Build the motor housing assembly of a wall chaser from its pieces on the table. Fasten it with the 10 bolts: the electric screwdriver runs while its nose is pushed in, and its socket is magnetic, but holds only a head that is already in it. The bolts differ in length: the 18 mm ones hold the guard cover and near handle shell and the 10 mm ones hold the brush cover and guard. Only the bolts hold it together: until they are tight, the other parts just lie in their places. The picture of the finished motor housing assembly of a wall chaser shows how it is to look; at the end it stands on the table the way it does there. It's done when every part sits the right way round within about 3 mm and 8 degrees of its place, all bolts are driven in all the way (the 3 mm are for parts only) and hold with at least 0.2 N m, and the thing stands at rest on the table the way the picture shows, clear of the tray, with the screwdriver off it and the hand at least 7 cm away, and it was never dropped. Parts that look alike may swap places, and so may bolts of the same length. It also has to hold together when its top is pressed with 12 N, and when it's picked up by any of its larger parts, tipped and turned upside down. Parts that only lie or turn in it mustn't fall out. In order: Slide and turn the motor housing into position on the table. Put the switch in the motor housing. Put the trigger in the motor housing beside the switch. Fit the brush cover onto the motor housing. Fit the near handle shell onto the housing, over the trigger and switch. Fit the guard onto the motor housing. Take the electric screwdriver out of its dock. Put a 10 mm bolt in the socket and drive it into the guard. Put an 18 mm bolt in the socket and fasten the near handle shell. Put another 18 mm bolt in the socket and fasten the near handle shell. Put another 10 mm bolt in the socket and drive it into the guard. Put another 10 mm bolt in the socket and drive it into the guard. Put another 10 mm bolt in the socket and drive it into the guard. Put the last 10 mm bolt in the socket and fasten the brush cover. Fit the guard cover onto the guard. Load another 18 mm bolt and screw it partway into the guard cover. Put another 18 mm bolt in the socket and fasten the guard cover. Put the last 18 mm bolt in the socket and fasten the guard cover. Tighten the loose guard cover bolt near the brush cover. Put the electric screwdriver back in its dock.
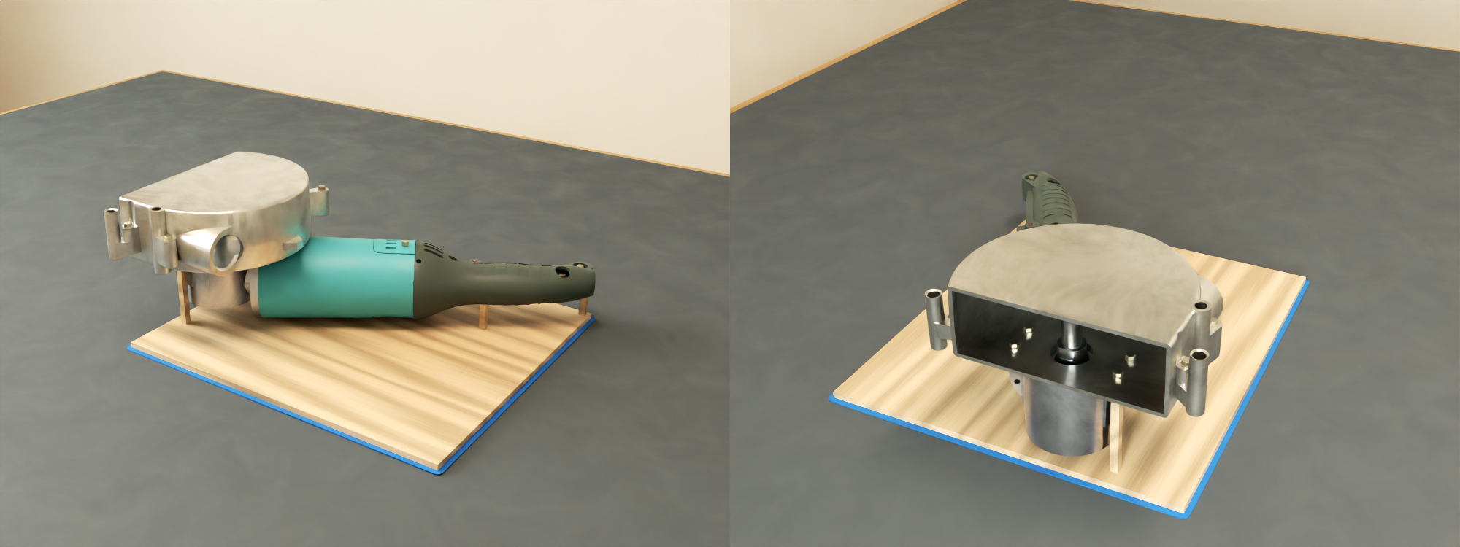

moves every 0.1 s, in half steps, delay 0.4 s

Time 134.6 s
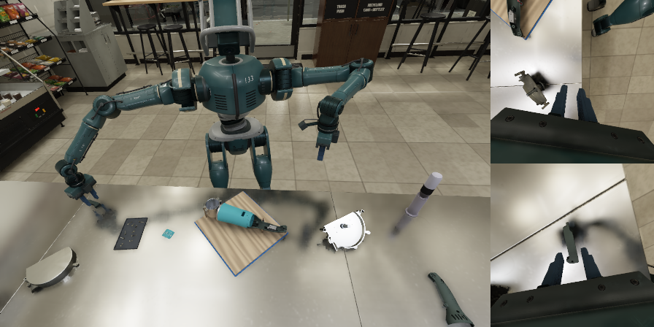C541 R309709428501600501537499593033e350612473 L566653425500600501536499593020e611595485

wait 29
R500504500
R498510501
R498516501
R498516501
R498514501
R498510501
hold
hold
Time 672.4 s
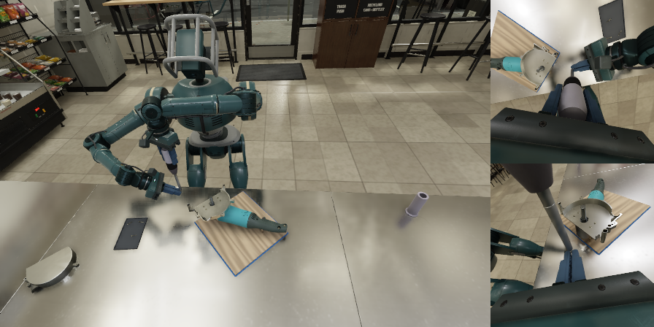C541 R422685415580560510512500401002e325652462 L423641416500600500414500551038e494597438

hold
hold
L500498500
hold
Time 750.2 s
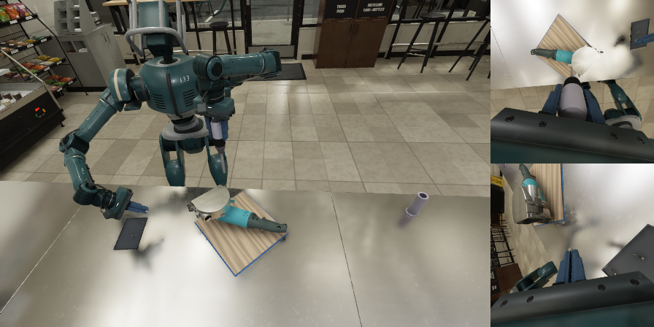C541 R393687395567571520456560433002e314642446 L473608404500600500409500541038e517574462

R546498490447472476500
R539498493458478480500
R527498496472484487500
R515498500483490492500
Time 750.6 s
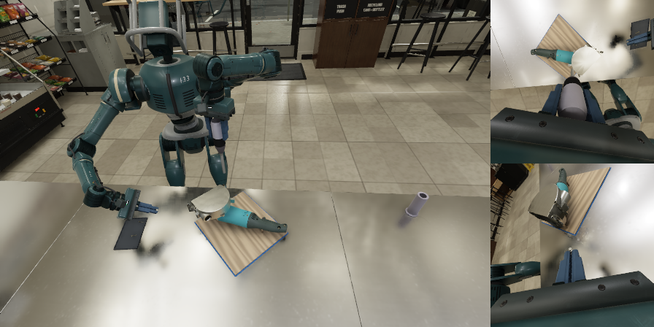C541 R404685393578561515491534406002e319647446 L473608404500600500409500541038e517574462

R504500500
R501500502497500499500
R500500500
hold
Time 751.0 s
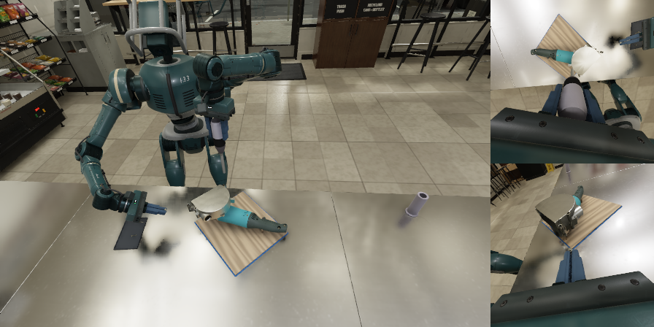C541 R412685391584553512511504401002e324652447 L473608404500600500409500541038e517574462

hold
hold
hold
hold
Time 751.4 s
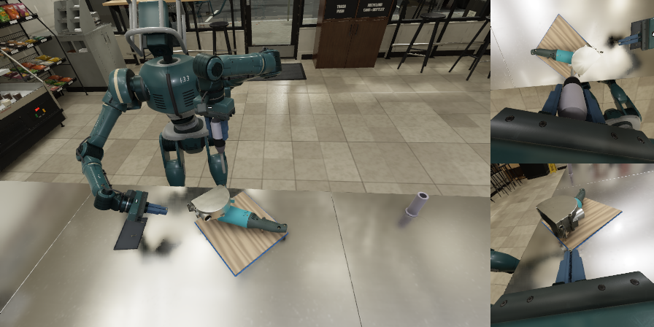C541 R413685391585552511512500401002e324652447 L473608404500600500409500541038e517574462

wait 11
L493498499
L483498497
L464500493500498500500
L441500487
L421502481500496500500
L404502478
L395506478500496500500
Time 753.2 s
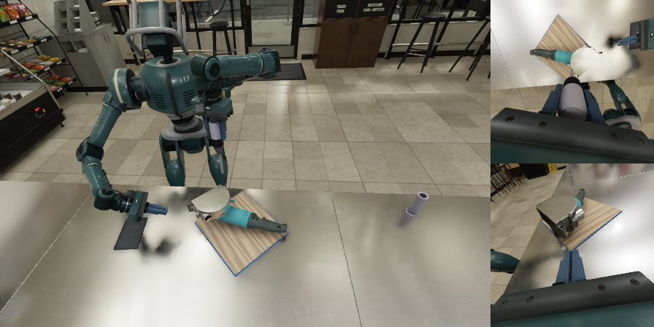C541 R413685391585552511512500401002e324652447 L471609404500600500409500540038e516574462

L393510478498496501500
L395518478498496501500
L394524476498496501500
L400534478500494500500
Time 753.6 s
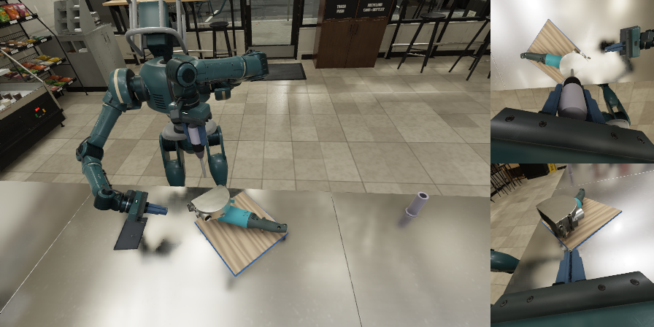C541 R413685391585552511512500401002e324652447 L454609400500600500408500538038e505573455

L408550483
L425562486500496500500
L440568488
L459568492498498501500
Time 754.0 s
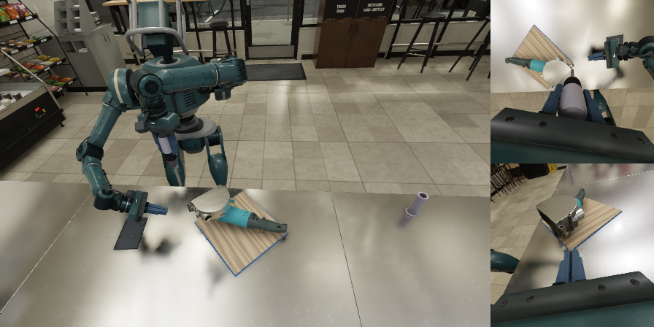C541 R413685391585552511512500401002e324652447 L431614395499600500406500535038e487574447

L476562496498498501500
L488552499
L496540500
L499526503
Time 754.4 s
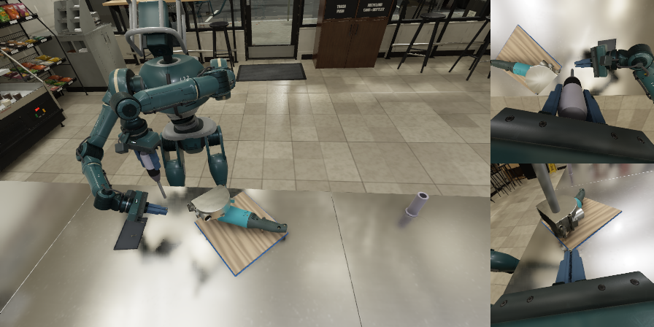C541 R413685391585552511512500401002e324652447 L416628392500600500406500533038e472580443

L501516502
L502506499
R500498500
hold
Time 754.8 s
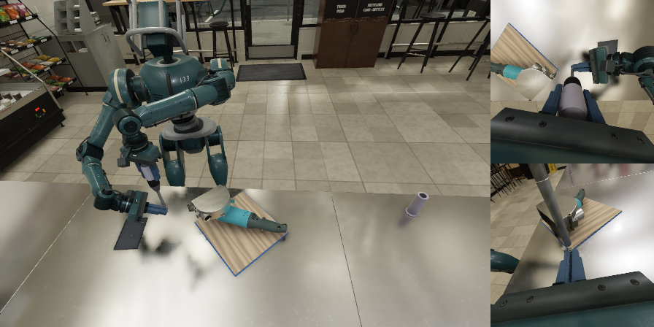C541 R413685391585552511512500401002e324652447 L414639391499600500405500532038e470586441

hold
hold
hold
hold
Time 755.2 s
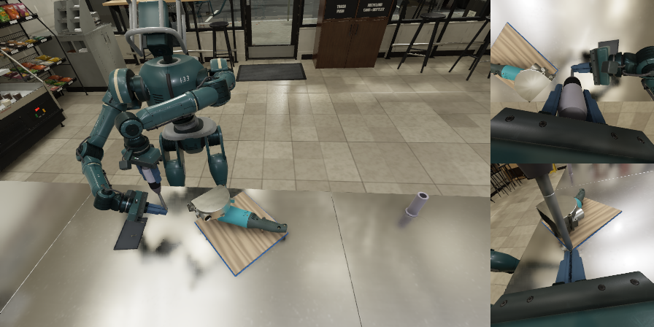C541 R413685391585552511512500401002e324652447 L414640391499600500405499532038e471587441

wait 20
L501498502
L503500503
L503502501
L500504500
L498504501
hold
L501502502
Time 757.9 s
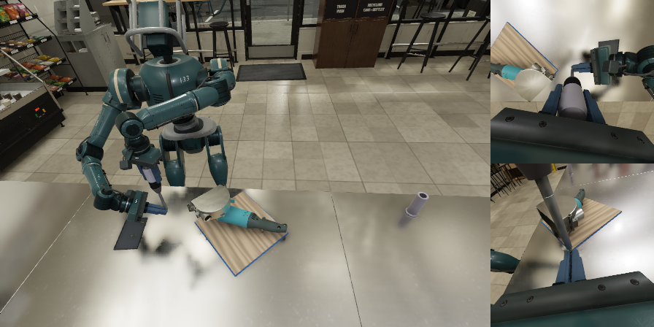C541 R413685391585552511512500401002e324652447 L414641392499600500405499532038e471587441

L502504499
hold
hold
hold
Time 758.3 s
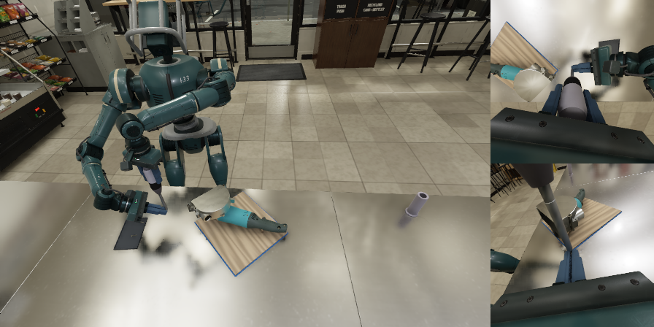C541 R413685391585552511512500401002e324652447 L414642392499600500405499532038e471587440

hold
hold
hold
hold
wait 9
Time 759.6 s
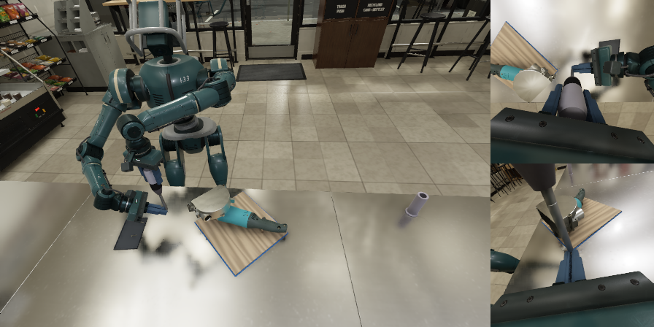C541 R413685391585552511512500401002e324652447 L414642391499600500405499532038e472588440

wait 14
R500500500500500500514
R500500500500500500510
hold
hold
hold
R496498502
R489494501
R478486499 L498494501
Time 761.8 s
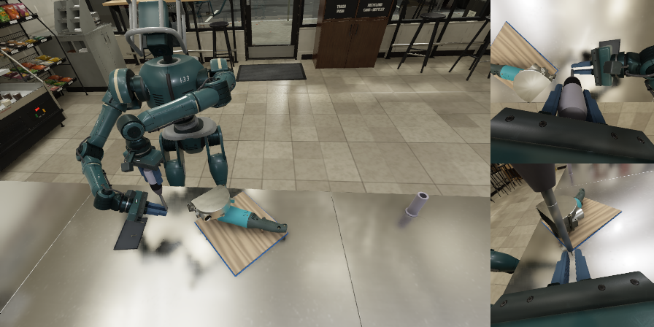C541 R413685391585552511512500401012e324652447 L414642391499600500405499532038e472588440

R468482497503502501500 L498488501
R461478496513508505500 L498480501
R457480493524514509500 L501472502
R459484492537524514500 L505464502
R462488493548532518500 L514458502
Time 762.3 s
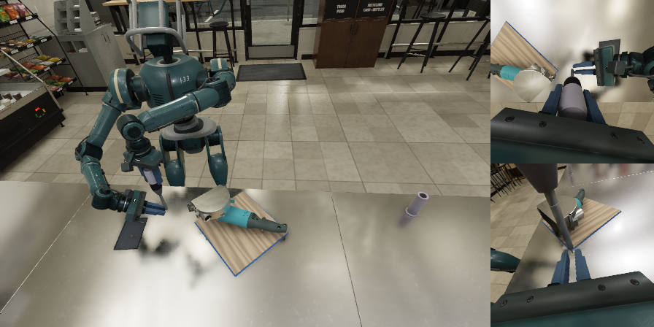C541 R411684391585552511512500401012e322652447 L414642391499600500405499532038e471588440

R464494494553538520500 L527456505
R466498493556540521500 L541456512
R466504493557544522500 L560458516
R466506493555544523500 L577462520
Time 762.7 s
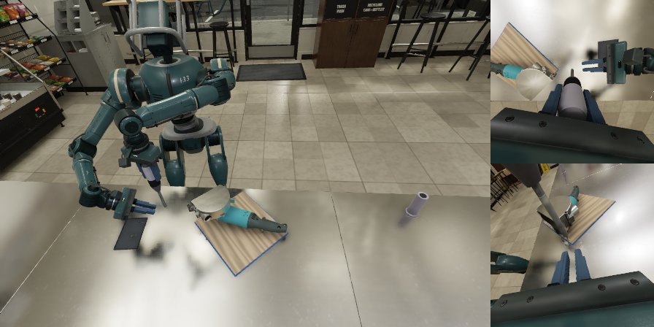C541 R402680389582556511501517401012e317647447 L414637392499600500405500532038e471585441

R466508493555546523500 L591470522
R466510493553548524500 L597480524
R469514494550550523500 L598490526
R469516494550552523500 L599498525
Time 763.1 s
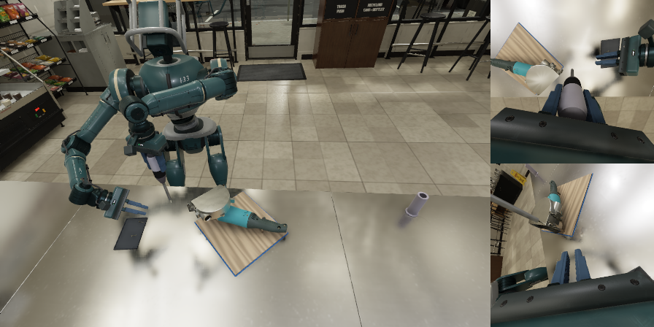C541 R395679388576564511469551420012e314642446 L422629394499600499405500532038e479581443

R472518495548552522500 L599506523
R471520494546554523500 L601514520
R473524495546556523500 L597522519
R476526496544556524500 L591526520
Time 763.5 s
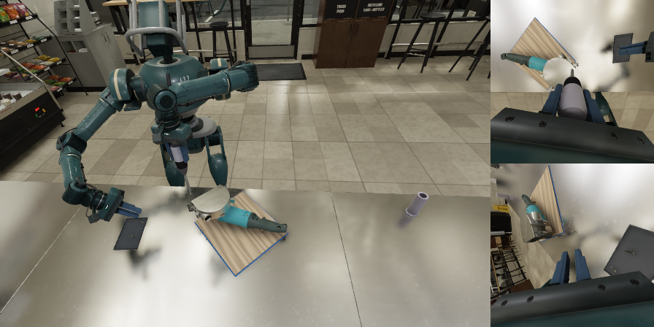C541 R388681387569572512437567460012e312638445 L442625399499600499405499532038e499579449

R479528497541558523500 L576532518
R480528496539558524503 L562538516e541516532
R480530496539560524500 L539544513
R483530497537562523496 L524542509
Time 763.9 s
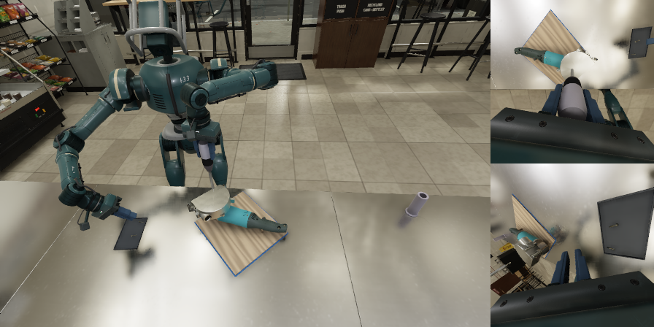C541 R382685386561579512421560511012e312636444 L463628403499600499405499532038e515582457

R484530499535562524500 L511536504
R486532498532560523500 L503526503
R488536499529554520500 L500516500
R490542498523544516500 L500508500
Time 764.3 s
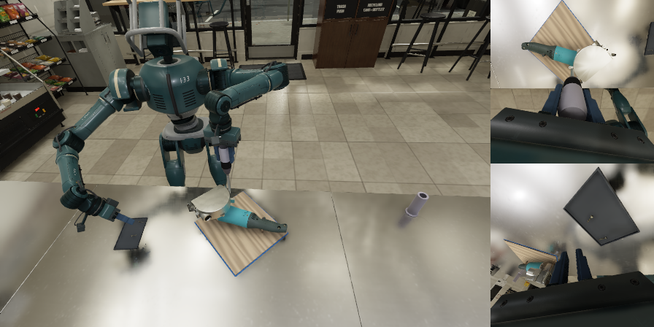C541 R378691385552585512428536559015e313635443 L477636407499600500405499532038e525586464

R493544499514528511500 L500502500
R496544500507514506500
R497540499503506503500
R497534499
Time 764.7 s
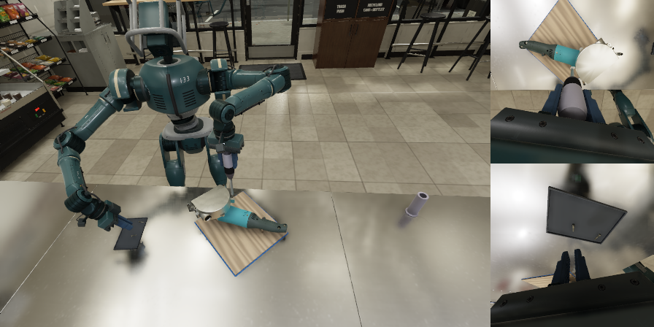C541 R375698384543590512457509590011e315635441 L478643407499600500405499532038e527589465

R500522500
R501512502
R500506500
hold
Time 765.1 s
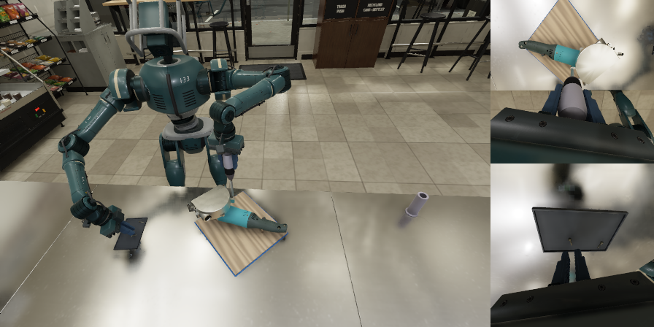C541 R374707384540591513470500595011e318638440 L478643407499600500405499532038e527589465

hold
hold
hold
hold
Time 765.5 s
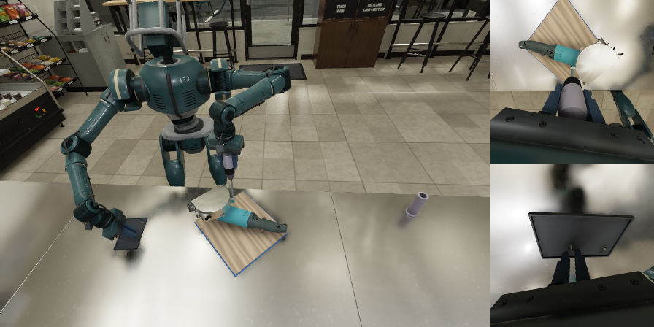C541 R374711384539591513470500595011e319639440 L478643407499600500405499532038e527589465

hold
hold
hold
hold
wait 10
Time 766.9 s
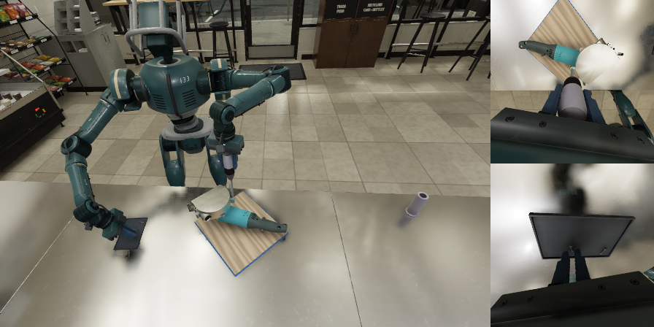C541 R374711384539591513469500595011e319639440 L478643407499600500405499532038e527589465

hold
hold
hold
hold
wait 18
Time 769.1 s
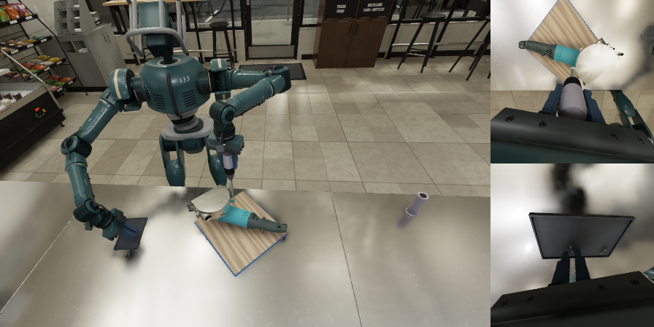C541 R374711384539591513469500595011e319639440 L478643407499600500405499532038e527589465

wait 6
L500498500
R501504502 L502500499
R501506502 L502502499
R501510502 L502502499
R500508500 L500502500
R500508500 L500502500
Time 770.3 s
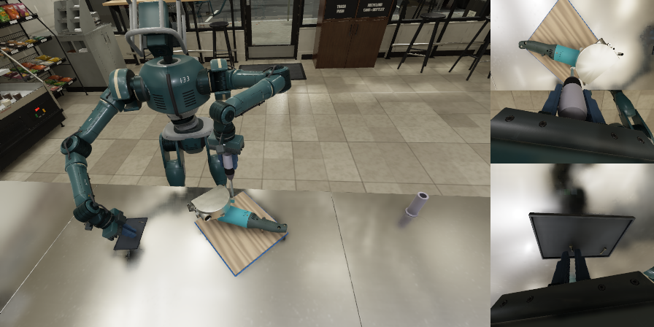C541 R374711384539591513469500595011e319639440 L478643407499600500405499532038e527589465

L500502500
L500502500
R498500501500500500497
hold
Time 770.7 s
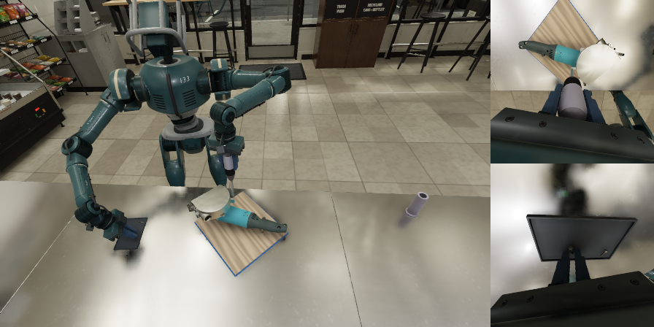C541 R374713384539591513469500595011e320640440 L478644407499600500405499532038e527590465

hold
R500500500500500500497
hold
hold
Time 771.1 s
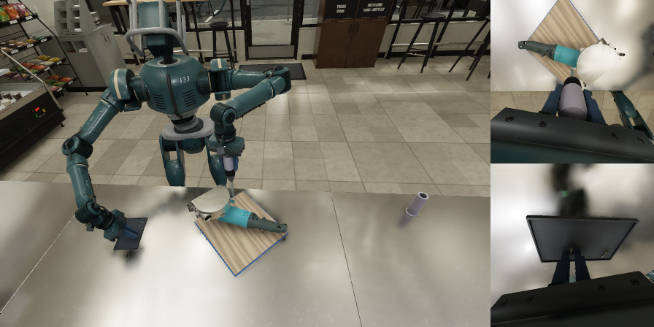C541 R374713384539591513469500595010e320640440 L478645407499600500405499532038e527590465

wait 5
Le505546491
hold
hold
L500498500500500500500
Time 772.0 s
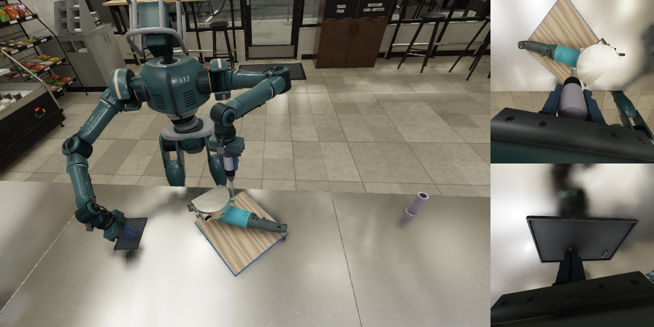C541 R374713384539591513469500595002e320640440 L478645407499600500405499532038e527590465

hold
hold
hold
hold
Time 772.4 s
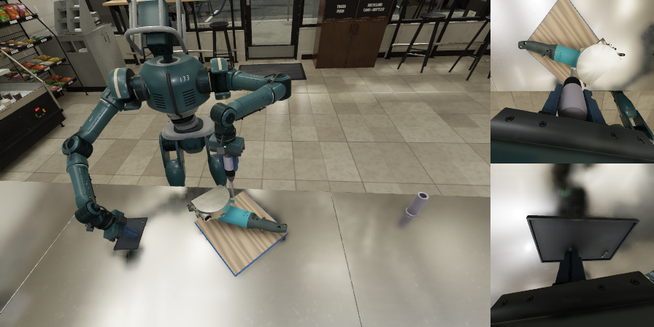C541 R374713384539591513469500595002e321640440 L478645407499600500405499532038e528596464

L498498501
L499500503
L499502503
L499506503
L499506503
L497504503
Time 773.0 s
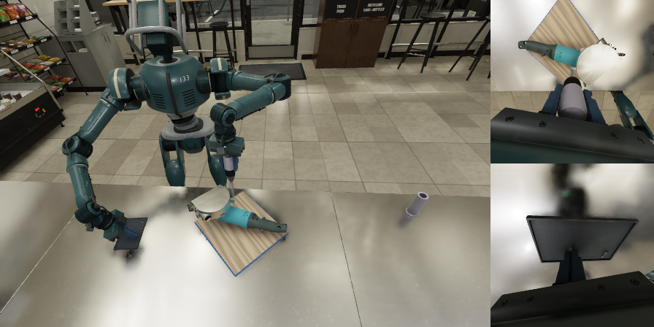C541 R374713384539591513469500595002e320640440 L478645407499600500405499532038e528596464

L499502503
L498502501
L500502500
hold
